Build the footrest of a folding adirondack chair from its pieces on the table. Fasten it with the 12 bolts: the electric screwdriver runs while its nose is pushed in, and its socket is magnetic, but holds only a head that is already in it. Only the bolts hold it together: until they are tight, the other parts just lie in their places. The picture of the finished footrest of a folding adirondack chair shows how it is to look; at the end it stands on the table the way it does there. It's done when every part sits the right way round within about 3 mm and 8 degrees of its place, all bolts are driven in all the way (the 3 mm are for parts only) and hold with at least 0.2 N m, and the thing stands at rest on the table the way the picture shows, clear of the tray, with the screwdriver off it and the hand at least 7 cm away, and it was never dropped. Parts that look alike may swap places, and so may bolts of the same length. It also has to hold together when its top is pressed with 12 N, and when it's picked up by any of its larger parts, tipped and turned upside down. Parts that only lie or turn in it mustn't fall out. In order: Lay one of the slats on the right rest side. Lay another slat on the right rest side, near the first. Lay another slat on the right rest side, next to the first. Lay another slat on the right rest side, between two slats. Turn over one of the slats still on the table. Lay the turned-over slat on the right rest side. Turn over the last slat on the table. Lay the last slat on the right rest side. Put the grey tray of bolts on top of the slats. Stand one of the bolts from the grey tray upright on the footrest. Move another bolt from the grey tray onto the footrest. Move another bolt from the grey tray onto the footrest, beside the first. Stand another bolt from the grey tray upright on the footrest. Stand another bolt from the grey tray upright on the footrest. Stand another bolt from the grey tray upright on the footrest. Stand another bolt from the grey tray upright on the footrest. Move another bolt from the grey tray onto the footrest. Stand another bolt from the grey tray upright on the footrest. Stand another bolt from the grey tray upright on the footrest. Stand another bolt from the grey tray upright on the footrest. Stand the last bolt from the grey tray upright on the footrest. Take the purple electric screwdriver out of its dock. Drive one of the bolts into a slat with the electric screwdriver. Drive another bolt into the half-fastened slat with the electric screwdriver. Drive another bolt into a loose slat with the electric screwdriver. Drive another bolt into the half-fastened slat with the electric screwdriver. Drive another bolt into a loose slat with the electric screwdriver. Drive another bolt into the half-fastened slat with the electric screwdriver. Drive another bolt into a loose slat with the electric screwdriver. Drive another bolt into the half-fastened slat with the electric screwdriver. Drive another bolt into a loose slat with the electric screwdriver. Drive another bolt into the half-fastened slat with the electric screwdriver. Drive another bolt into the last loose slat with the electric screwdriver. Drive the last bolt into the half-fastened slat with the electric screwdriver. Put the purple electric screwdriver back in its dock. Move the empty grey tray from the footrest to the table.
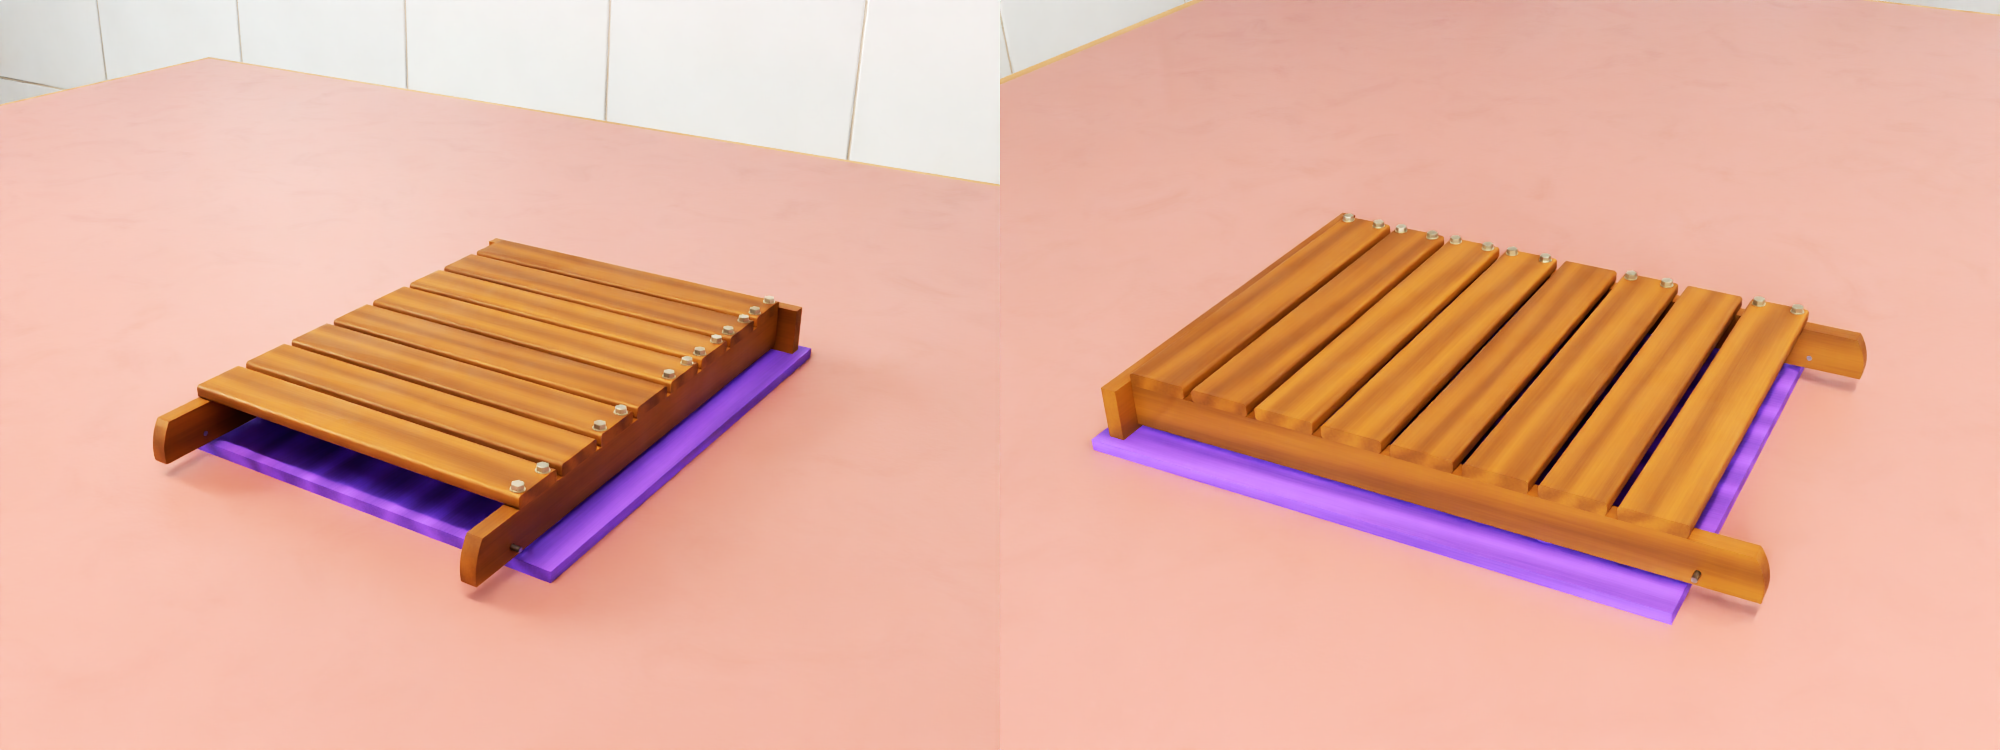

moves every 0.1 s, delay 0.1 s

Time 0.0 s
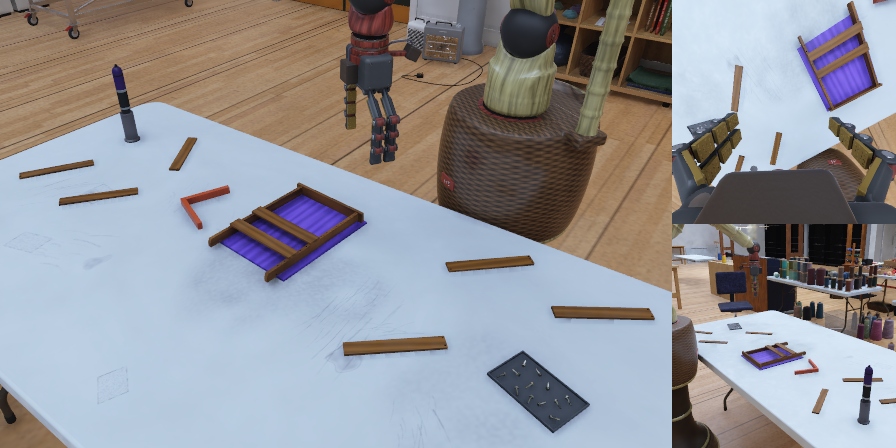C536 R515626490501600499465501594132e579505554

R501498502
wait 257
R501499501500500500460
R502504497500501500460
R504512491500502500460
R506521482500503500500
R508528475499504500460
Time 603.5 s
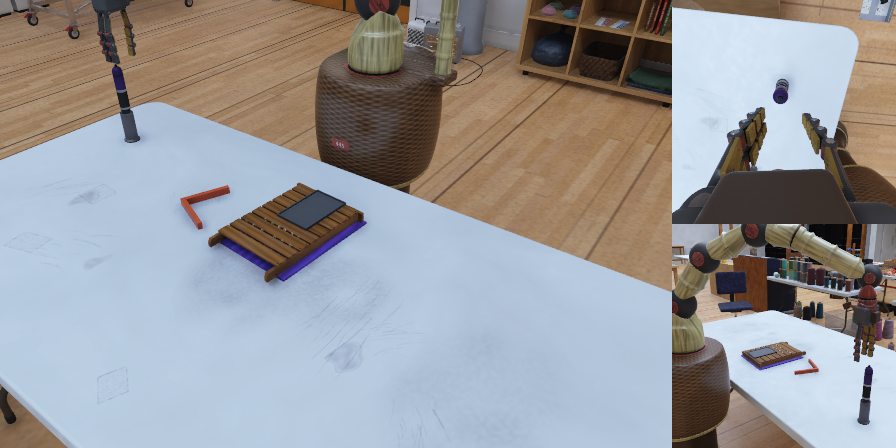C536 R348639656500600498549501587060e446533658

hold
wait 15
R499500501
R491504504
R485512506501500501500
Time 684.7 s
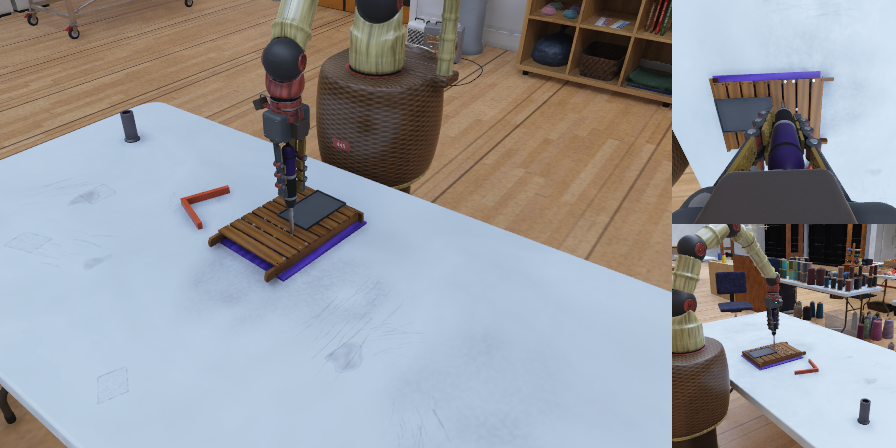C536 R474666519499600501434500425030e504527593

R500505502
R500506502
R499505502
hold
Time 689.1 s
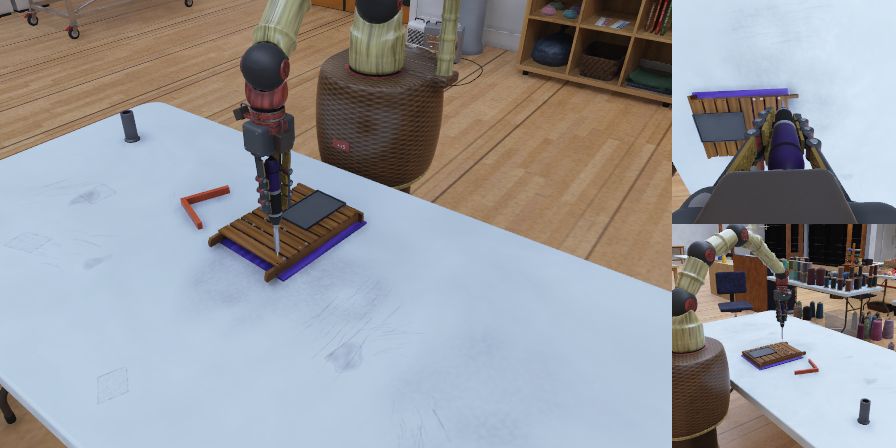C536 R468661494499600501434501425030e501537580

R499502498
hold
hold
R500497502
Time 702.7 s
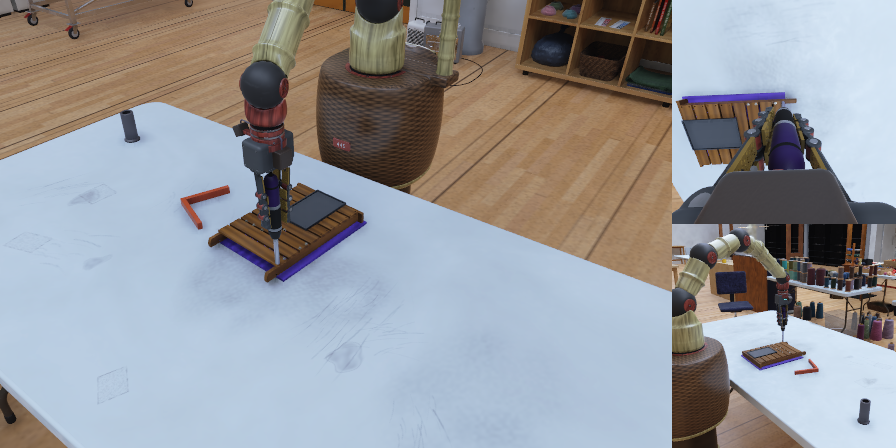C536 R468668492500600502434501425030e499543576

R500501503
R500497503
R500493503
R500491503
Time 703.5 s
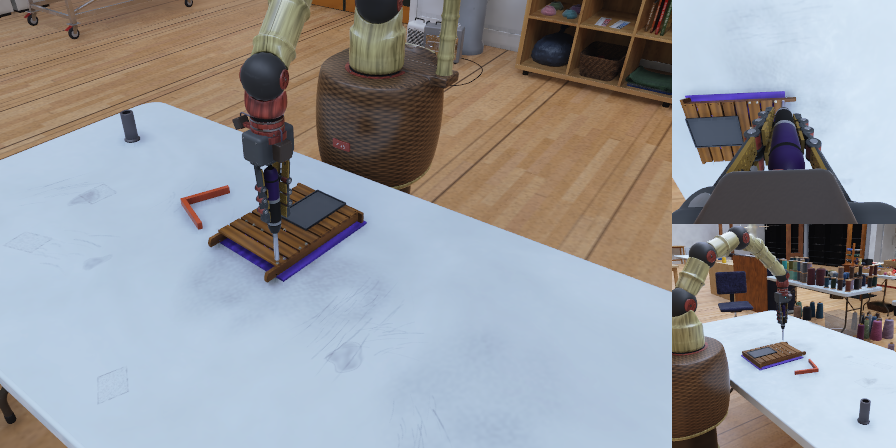C536 R468664494499600501434500425030e500539579

R494495534
R492495545499500499500
R493496543
R496497535500500500500
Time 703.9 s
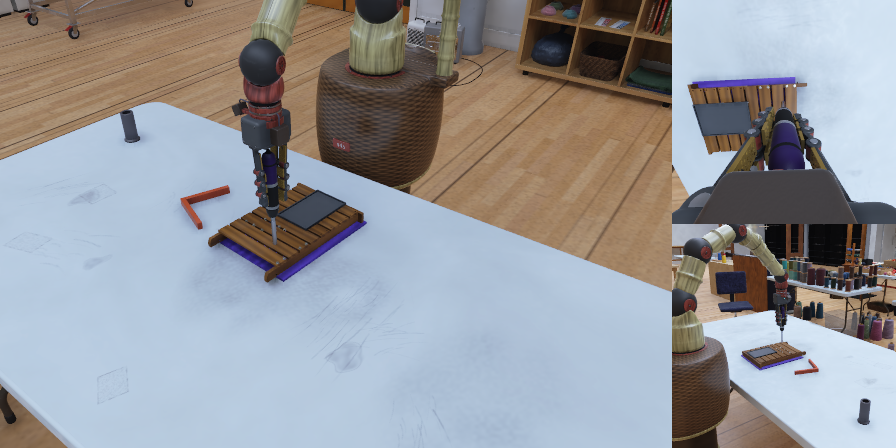C536 R465663510500600498434499425030e499530590

R498501523500500500500
R498503513
R498502507
R499498503
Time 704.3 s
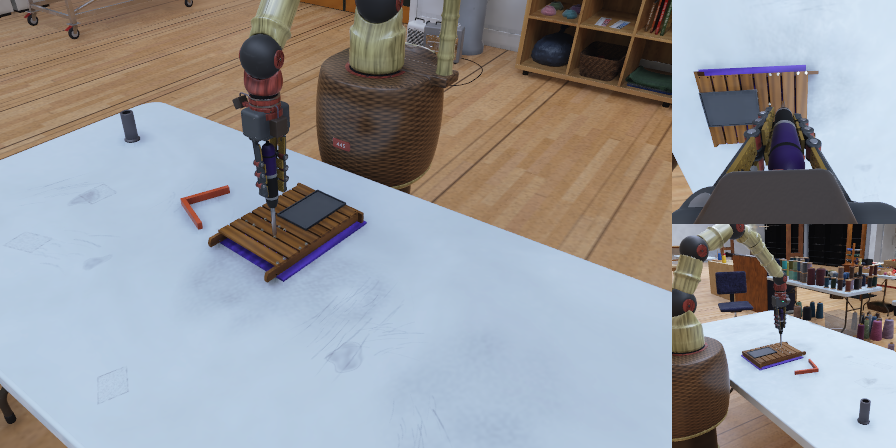C536 R464665516500600498434499425030e499528593

hold
hold
hold
hold
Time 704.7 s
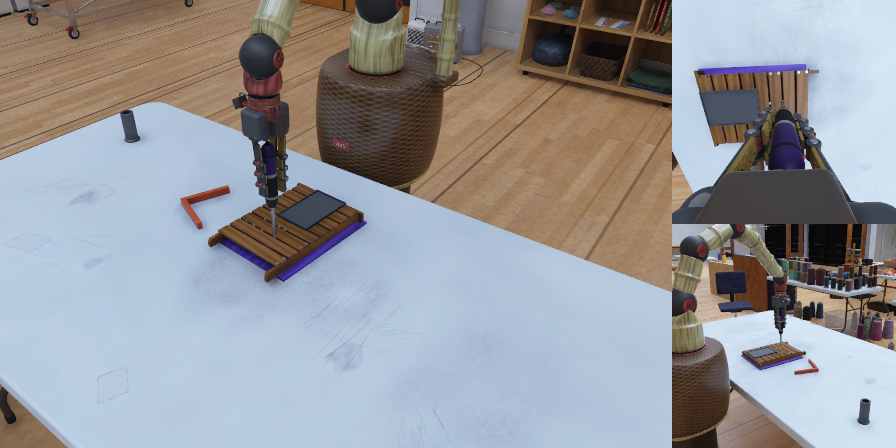C536 R464665517500600498434499425030e499528593

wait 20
R500499501
hold
R500500501
R500500501
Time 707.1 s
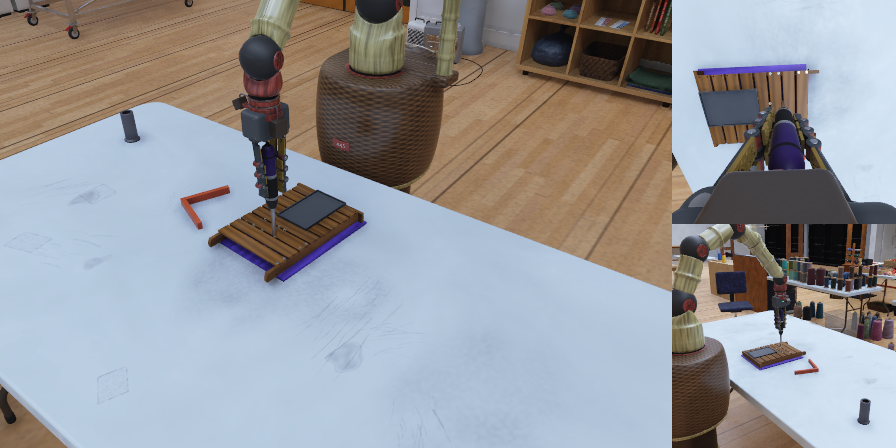C536 R464665516500600498434499425030e499528593

R500501502
R500501502
R500501502
R501502502
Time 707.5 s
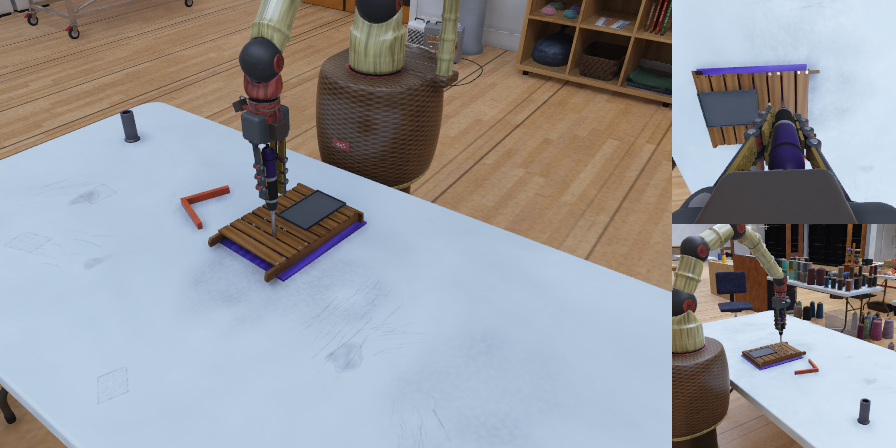C536 R464666516500600498434499425030e499529592

R500504502
R500505502
R500504502
hold
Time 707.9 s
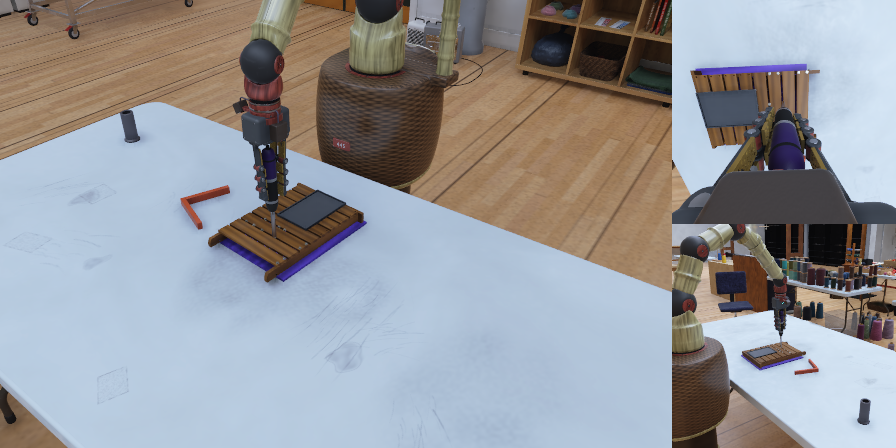C536 R464667517500600499434499425030e498530591

hold
hold
hold
hold
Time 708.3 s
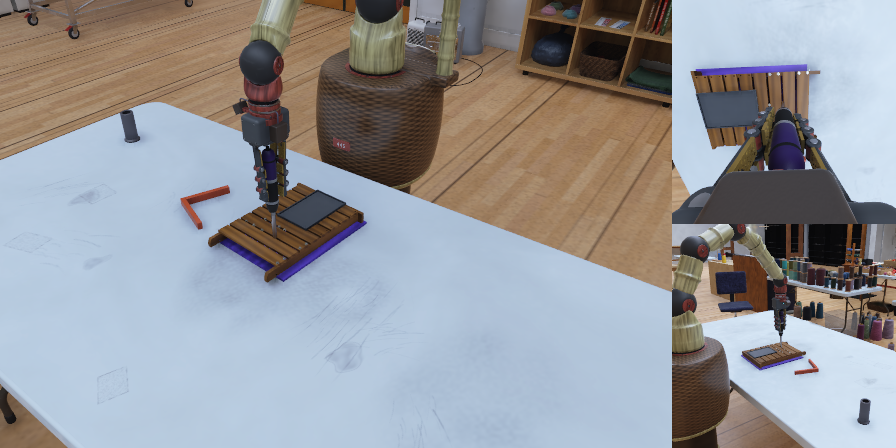C536 R464667516500600498434499425030e498530591

hold
hold
hold
hold
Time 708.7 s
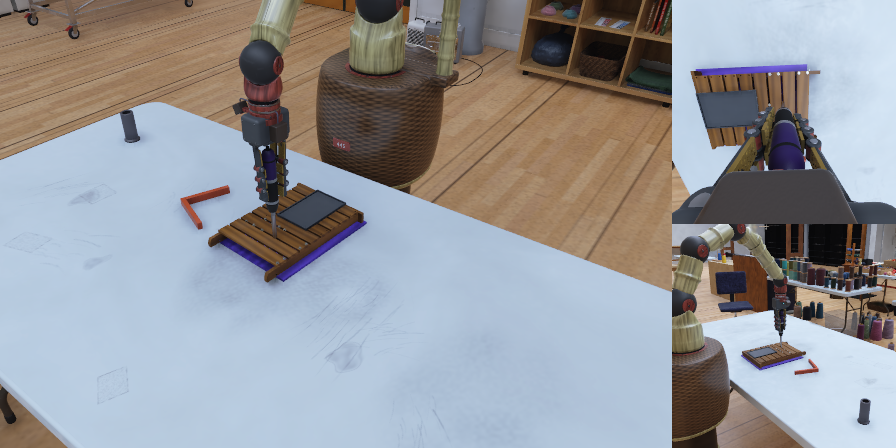C536 R464667516500600498434499425030e498530591

R500500503
R500496502
R500490502
R501483502
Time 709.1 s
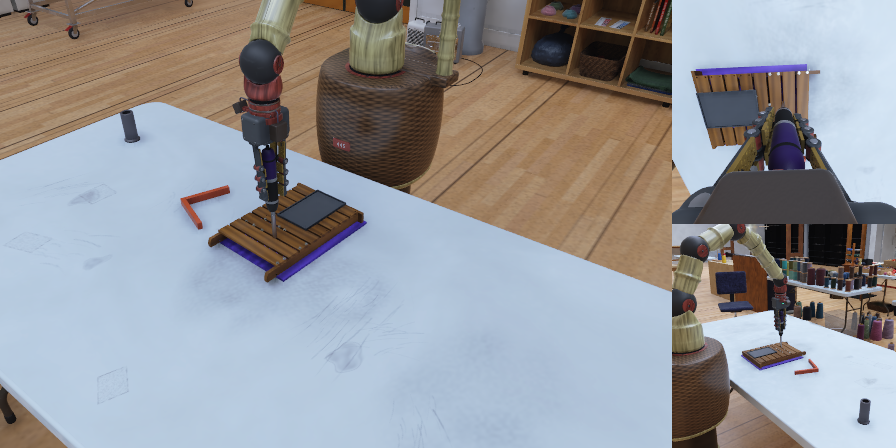C536 R464667516500600498434499425030e499529592

R504477502
R512481503
R523488504
R536493505
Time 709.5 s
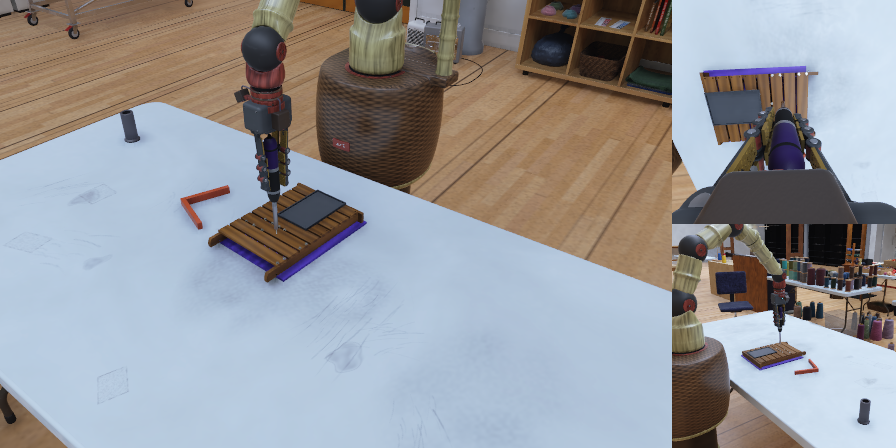C536 R468660517500600498434499425030e503524595

R543496506
R540498505
R532500505
R522502503
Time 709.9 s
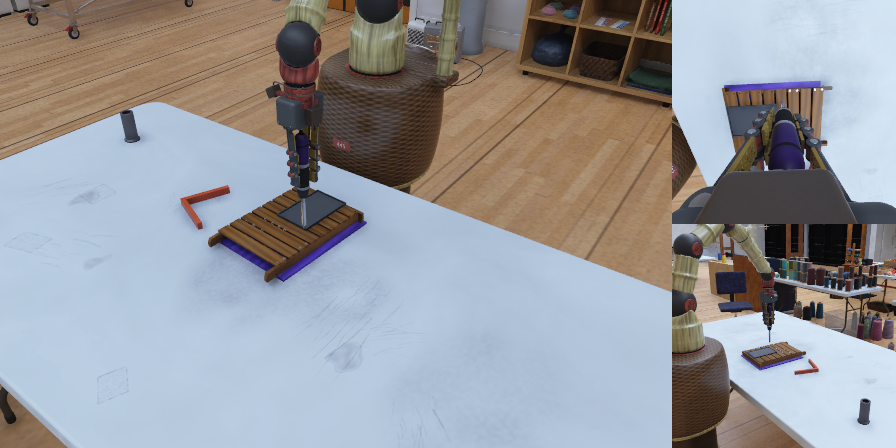C536 R483659518499600498434498425030e509522597

R514503503
R507503503
R503503502
hold
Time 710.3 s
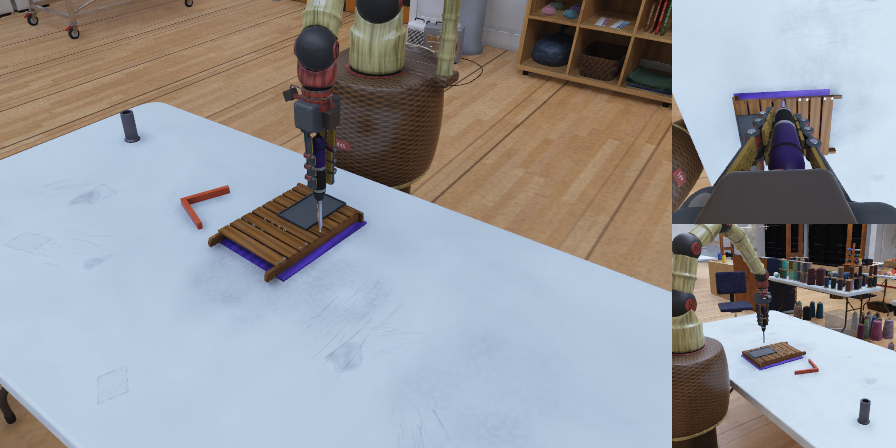C536 R490662519500600498434499425030e512522597

hold
hold
hold
hold
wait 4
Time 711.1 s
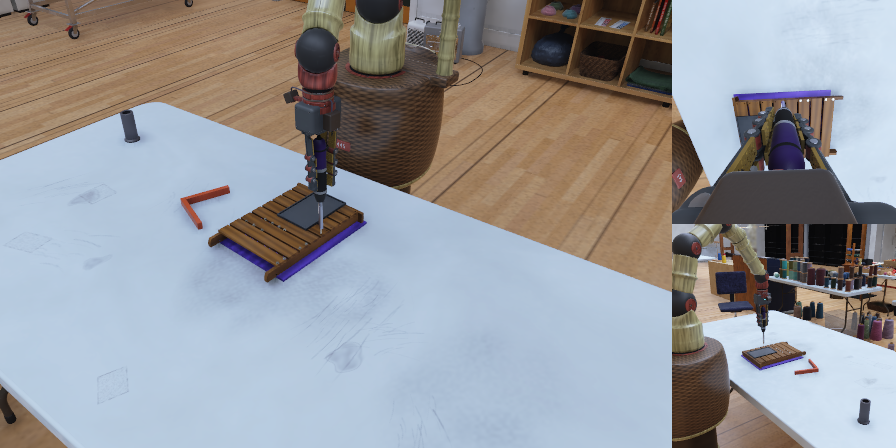C536 R491662519500600498434499425030e512522596

hold
hold
hold
hold
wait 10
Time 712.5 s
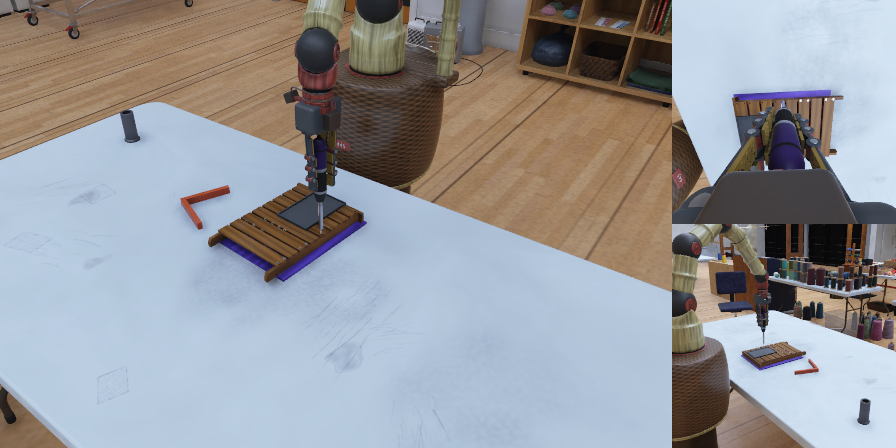C536 R491662519500600498434499425030e512522596

R499498502
hold
R499498503
R500499502
R500499502
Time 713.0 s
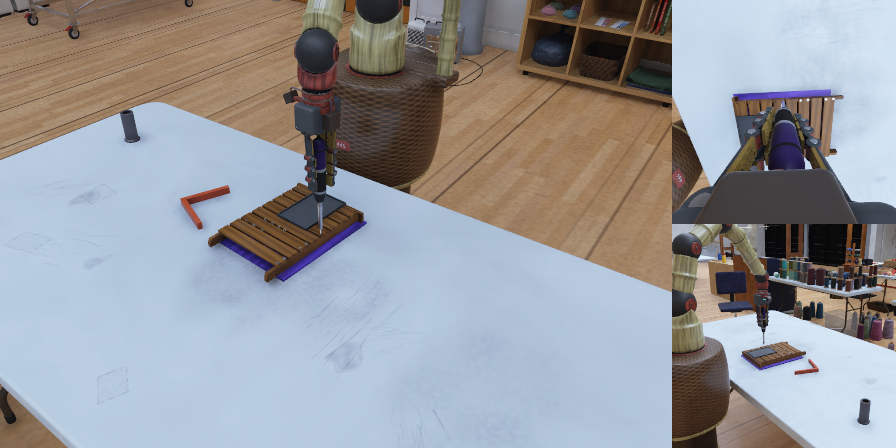C536 R490663519500600498434499425030e512522596

R500499501
R500499501
R500500502
R500500502
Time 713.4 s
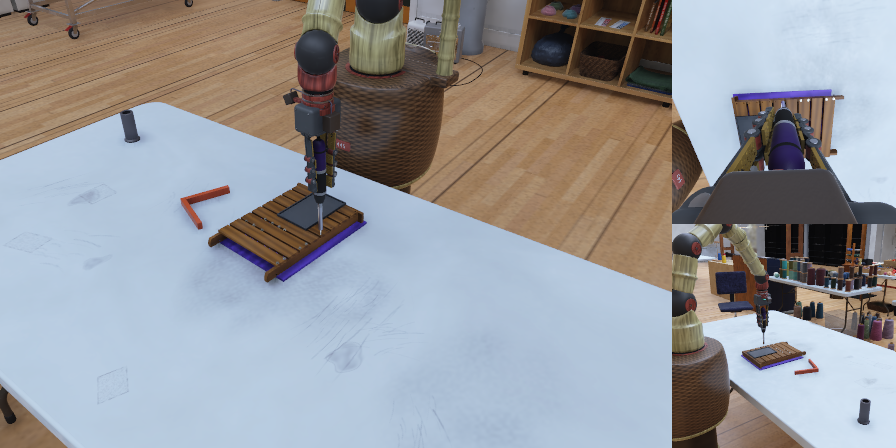C536 R491663519500600498434499425030e512522596

hold
R501501502
hold
hold
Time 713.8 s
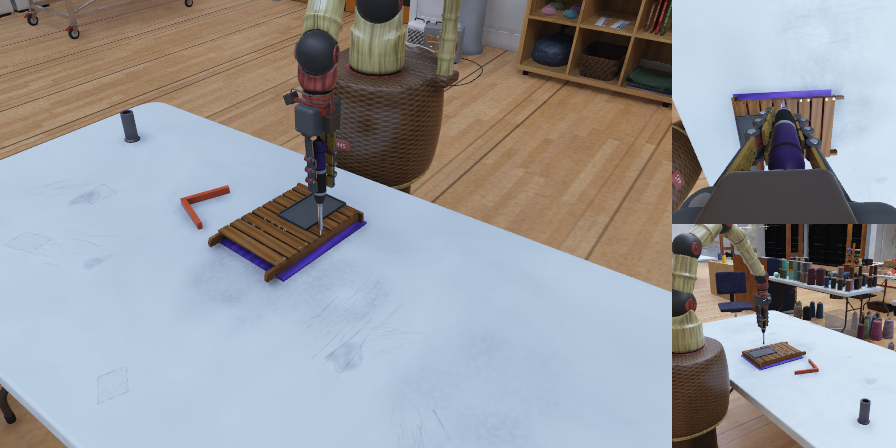C536 R491663519500600498434499425030e512522596

R500500502500500500500
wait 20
R500499502
hold
R501499503
hold
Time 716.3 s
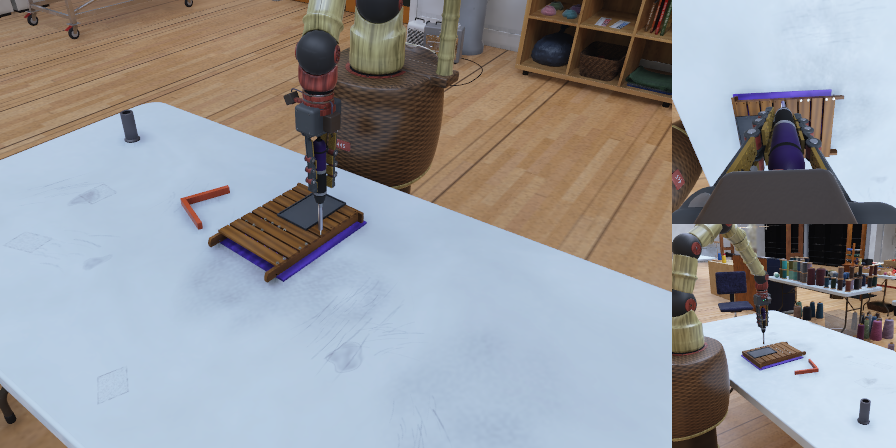C536 R491663519500600498434498425030e512522596

hold
R500498502
R500498502
hold
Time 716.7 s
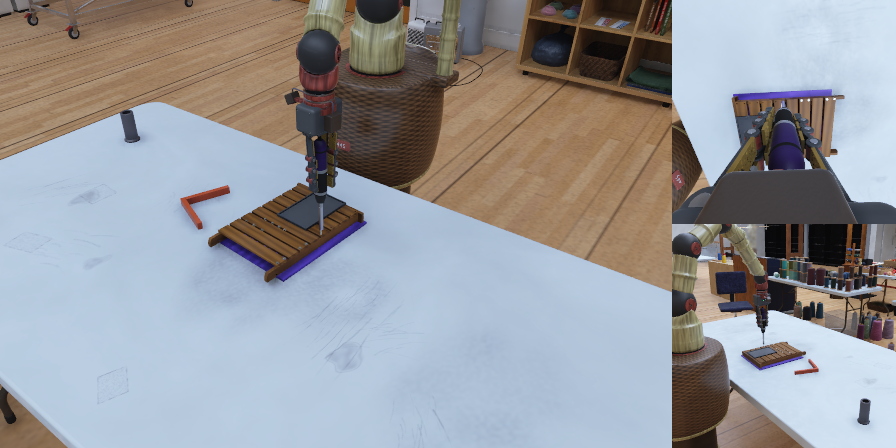C536 R491664520500600498434498425030e512522596

hold
R500497502
R500498502
hold
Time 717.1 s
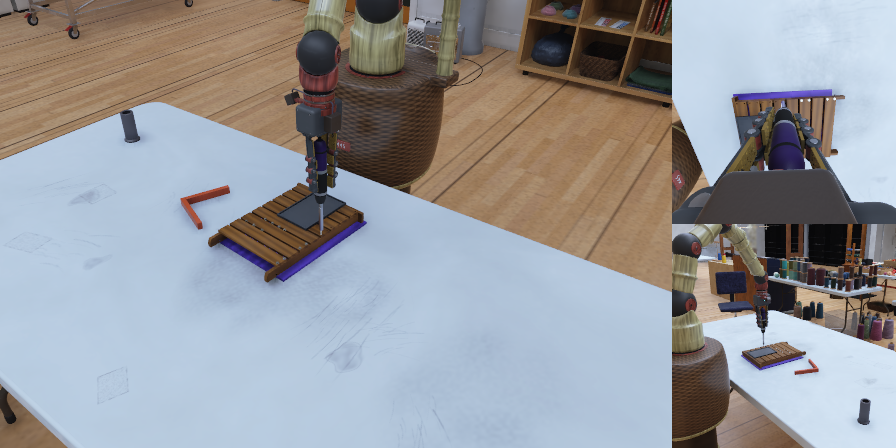C536 R491664520500600498434498425030e512522596

R500499501
hold
hold
hold
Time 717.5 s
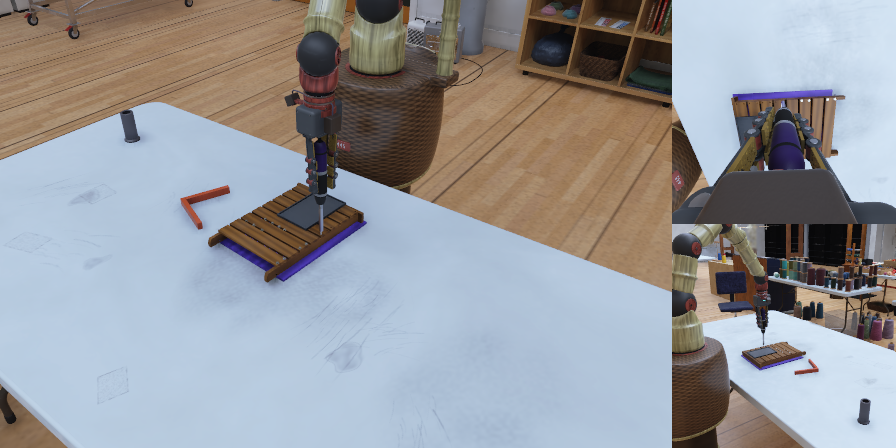C536 R491664520500600498434498425030e512523596

hold
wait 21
R500499502
R500502502
R500504502
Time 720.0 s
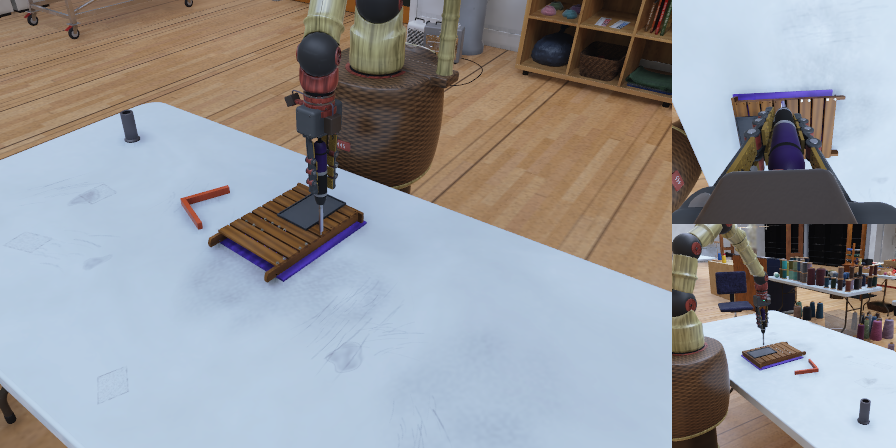C536 R491665520499600498434498425030e512523596

R500504501
R500504501
R500504502
R500503502
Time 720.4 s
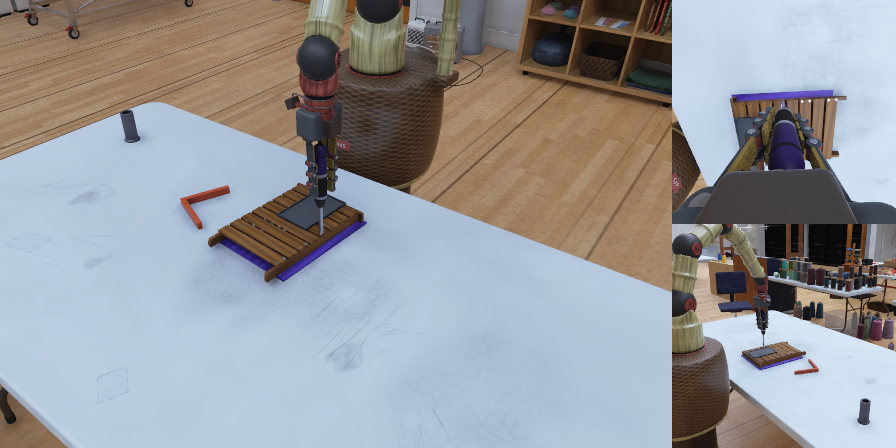C536 R491666519499600498434498425030e512524595

R500503502
hold
R500503502
hold
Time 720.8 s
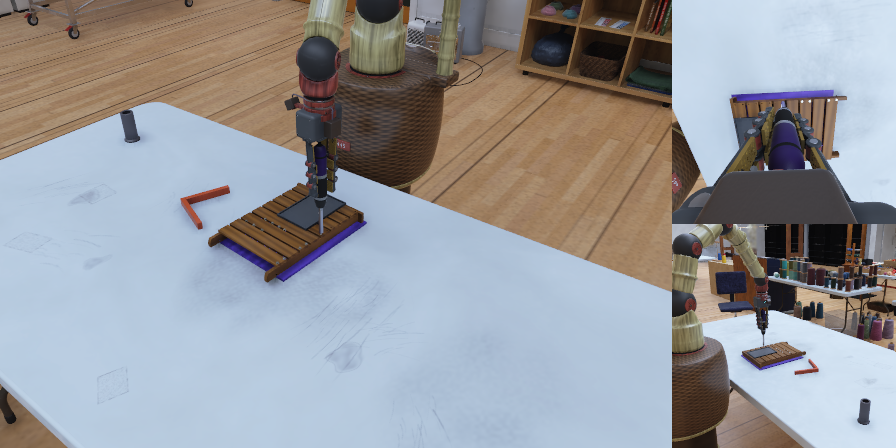C536 R491667519500600499434499425030e512524594

R500503502
hold
hold
R500503502
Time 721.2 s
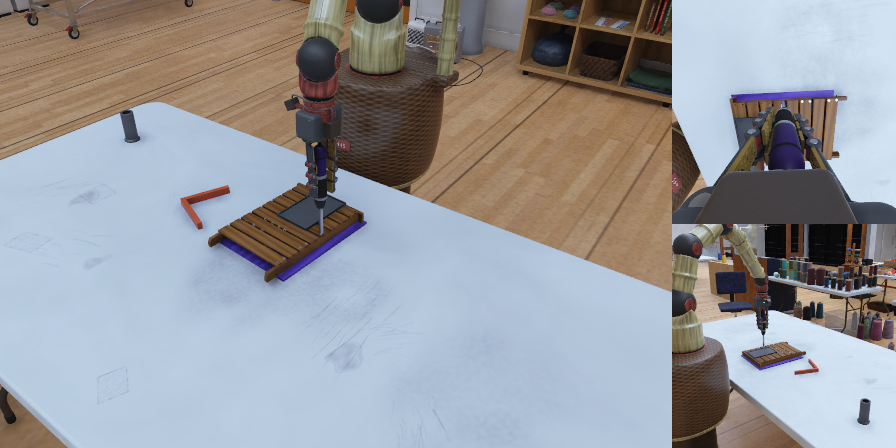C536 R491667519500600499434499425030e512524594

hold
hold
R501503503
hold
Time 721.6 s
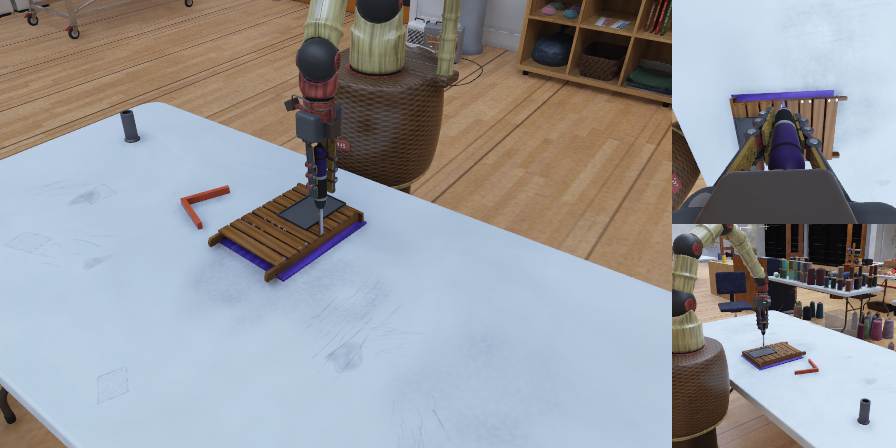C536 R491667519500600499434499425030e512524594

R500503502
R500503502
hold
hold
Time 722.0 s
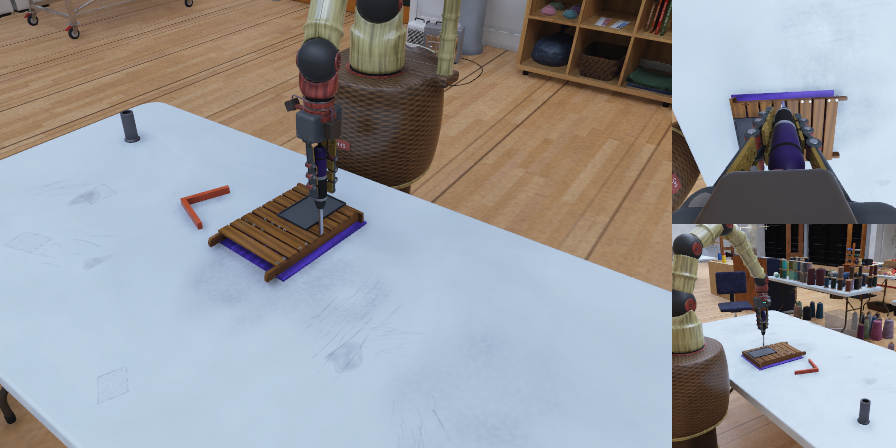C536 R491667519500600499434499425030e512524594

hold
R500504502
hold
R500503502
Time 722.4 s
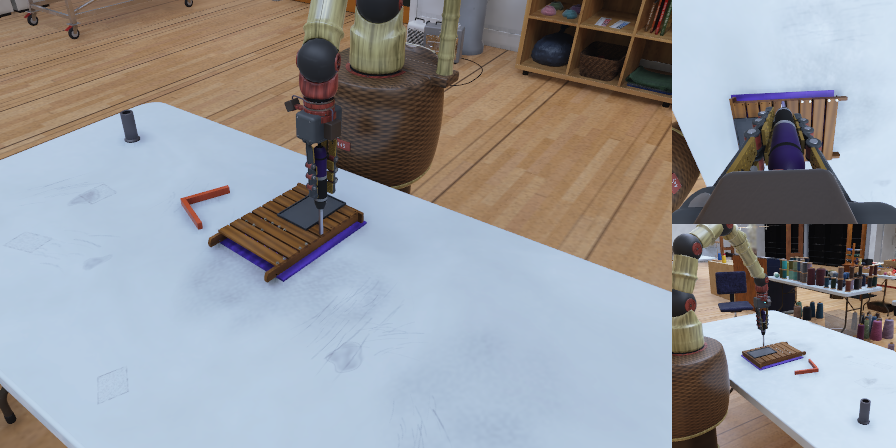C536 R491667519500600499434499425030e512525594

hold
hold
hold
R500503503
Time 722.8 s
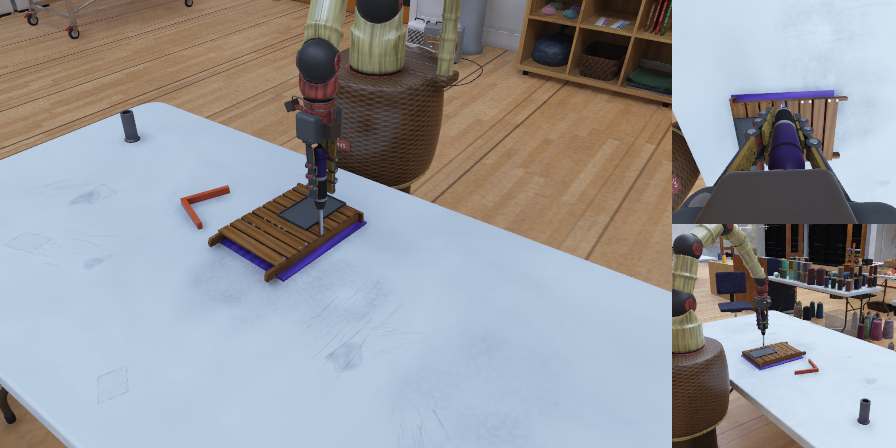C536 R491667519500600499434499425030e512525594

hold
R500503502
hold
R501503502
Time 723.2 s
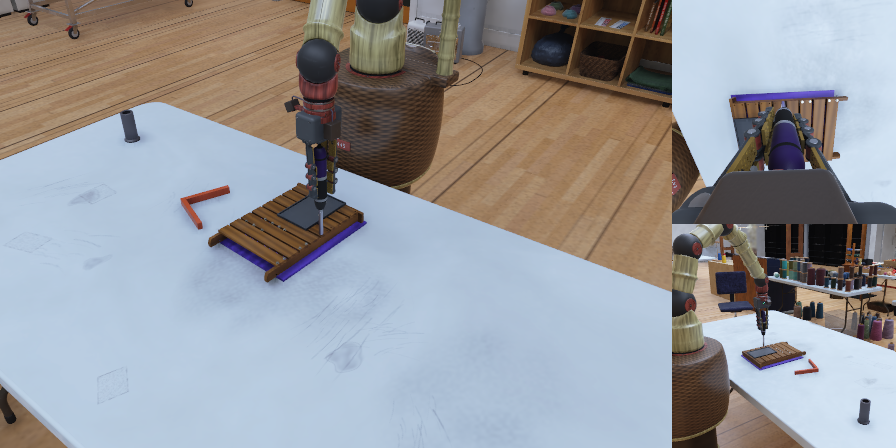C536 R491668519500600499434499425030e512525594

hold
hold
R500503502
R500504502
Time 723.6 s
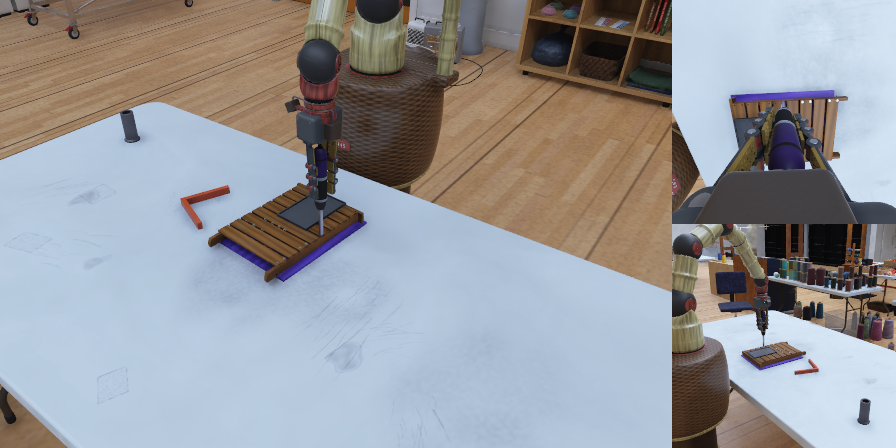C536 R491668519499600499434499425030e512525594

hold
hold
R500503503
R500503503
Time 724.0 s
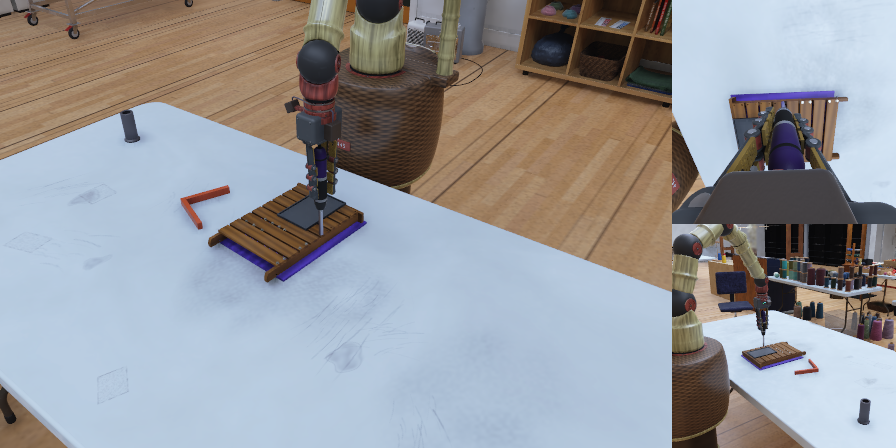C536 R491668519500600499435499424029e512525594

hold
hold
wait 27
R500499502
R500495502
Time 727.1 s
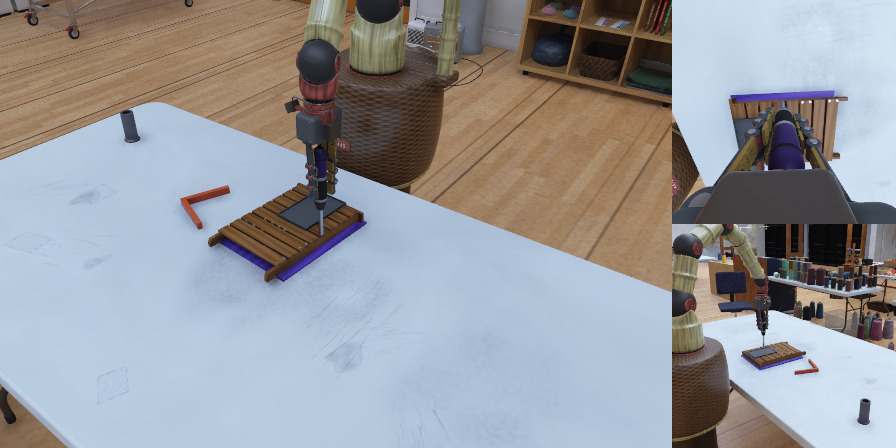C536 R491668519500600498434499425029e512525594

R501492502
R501491503
R500488502
R499488502
